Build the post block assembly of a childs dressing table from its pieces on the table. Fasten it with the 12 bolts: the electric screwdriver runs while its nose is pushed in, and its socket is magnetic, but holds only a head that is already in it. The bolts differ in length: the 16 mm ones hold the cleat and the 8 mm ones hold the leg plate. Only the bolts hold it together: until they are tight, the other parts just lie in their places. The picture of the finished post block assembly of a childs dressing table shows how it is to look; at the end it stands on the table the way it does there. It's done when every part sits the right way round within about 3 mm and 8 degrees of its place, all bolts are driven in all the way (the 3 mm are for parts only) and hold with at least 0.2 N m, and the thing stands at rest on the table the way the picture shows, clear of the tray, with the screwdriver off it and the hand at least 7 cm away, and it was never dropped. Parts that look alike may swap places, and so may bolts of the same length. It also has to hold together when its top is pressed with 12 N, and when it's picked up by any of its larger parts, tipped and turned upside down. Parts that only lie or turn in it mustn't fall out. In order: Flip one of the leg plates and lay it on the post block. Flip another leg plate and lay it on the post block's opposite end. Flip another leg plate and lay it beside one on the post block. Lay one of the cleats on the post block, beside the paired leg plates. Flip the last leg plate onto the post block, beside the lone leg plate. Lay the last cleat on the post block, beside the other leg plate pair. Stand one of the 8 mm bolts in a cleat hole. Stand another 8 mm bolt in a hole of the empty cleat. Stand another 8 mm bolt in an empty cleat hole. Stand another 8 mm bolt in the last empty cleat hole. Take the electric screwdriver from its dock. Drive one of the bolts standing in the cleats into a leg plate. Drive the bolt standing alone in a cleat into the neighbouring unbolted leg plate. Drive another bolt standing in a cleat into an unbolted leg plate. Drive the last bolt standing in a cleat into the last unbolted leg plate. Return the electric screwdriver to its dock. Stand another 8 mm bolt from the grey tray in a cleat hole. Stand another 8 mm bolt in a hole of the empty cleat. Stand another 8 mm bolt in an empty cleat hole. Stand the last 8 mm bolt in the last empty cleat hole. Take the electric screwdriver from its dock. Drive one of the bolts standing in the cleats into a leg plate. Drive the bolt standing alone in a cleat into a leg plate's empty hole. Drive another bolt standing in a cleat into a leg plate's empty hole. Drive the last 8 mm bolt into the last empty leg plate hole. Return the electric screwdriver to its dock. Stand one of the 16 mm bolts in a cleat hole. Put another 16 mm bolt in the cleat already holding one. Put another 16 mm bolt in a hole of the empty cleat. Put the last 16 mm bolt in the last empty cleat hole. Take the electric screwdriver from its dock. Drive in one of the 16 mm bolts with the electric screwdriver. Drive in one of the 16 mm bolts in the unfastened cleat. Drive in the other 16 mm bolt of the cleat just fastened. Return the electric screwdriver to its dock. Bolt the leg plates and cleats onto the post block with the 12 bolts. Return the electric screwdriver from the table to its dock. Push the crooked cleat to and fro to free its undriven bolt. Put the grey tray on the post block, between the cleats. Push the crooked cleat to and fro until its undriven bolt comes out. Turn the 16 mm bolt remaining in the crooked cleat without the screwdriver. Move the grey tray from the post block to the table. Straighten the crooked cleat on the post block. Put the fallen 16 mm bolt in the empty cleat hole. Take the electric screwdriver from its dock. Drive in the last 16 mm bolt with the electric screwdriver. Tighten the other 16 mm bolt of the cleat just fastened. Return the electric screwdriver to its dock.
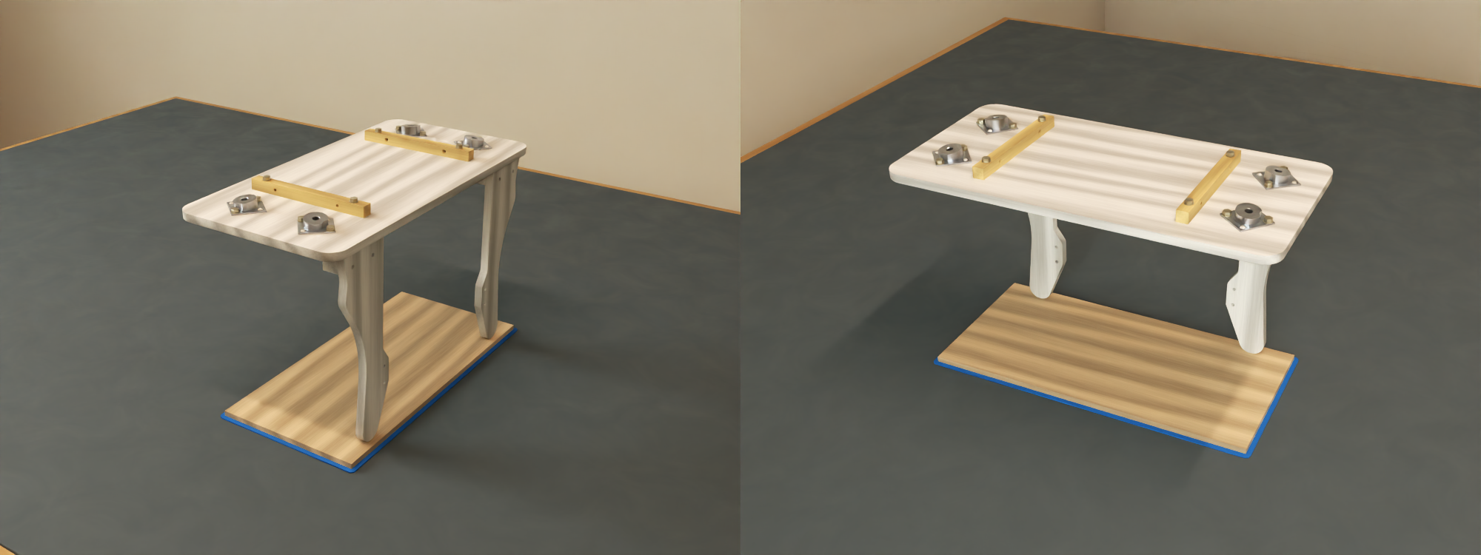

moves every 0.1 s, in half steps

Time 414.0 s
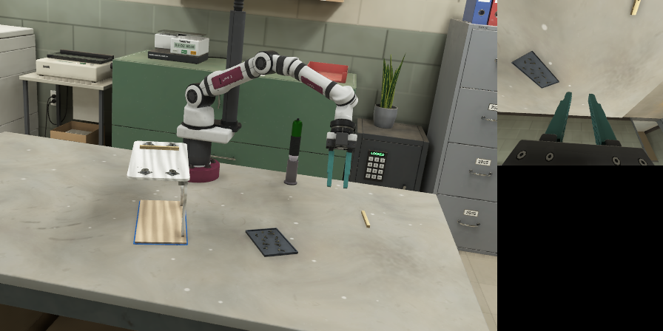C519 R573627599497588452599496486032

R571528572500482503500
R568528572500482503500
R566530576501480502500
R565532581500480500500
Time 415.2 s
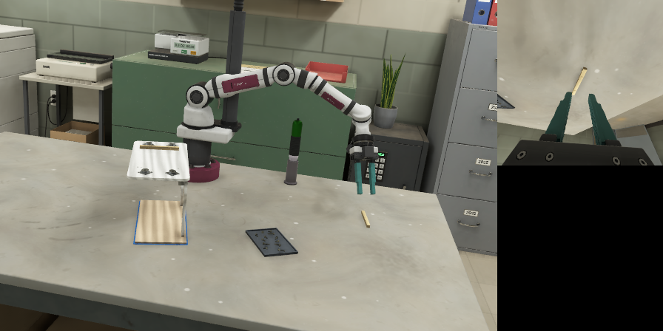C519 R605648647510586450598500521032

R508524517
R502516506
hold
hold
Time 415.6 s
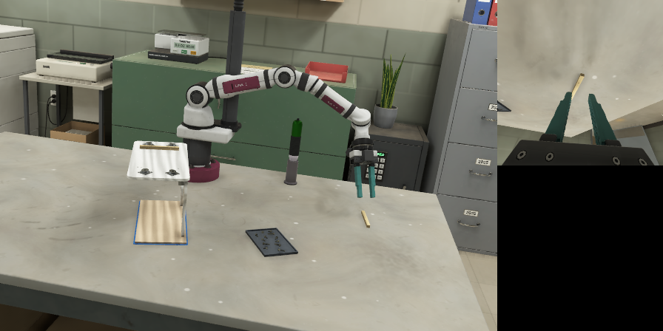C519 R606651648511586451598501522032

hold
hold
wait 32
R500502500500500500494
R500506500
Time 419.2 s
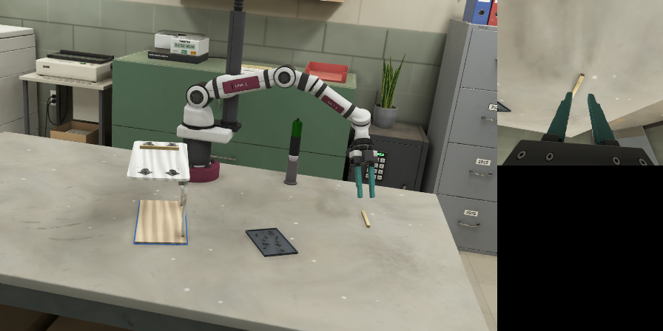C519 R606651648511586451598500522026

R499514498
R499526498
R500536500
R500540500
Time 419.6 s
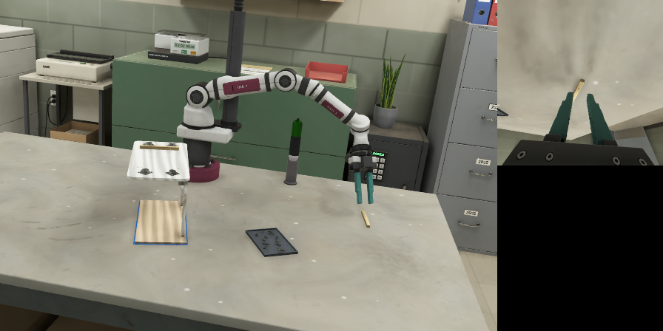C519 R606656648511586451598501522026

R500542500
R499534498
R500524500
R500514500
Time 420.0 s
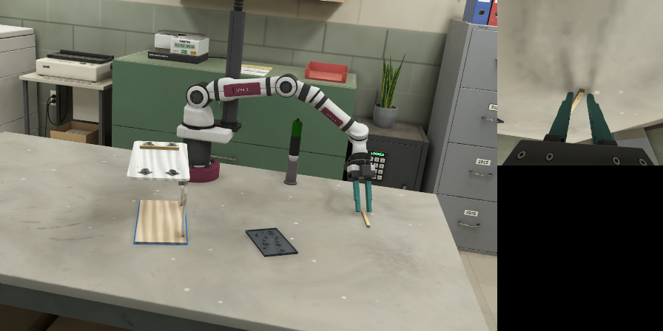C519 R606664648511586451598501522026

R498508501
R498504501
hold
R500500500500500500481
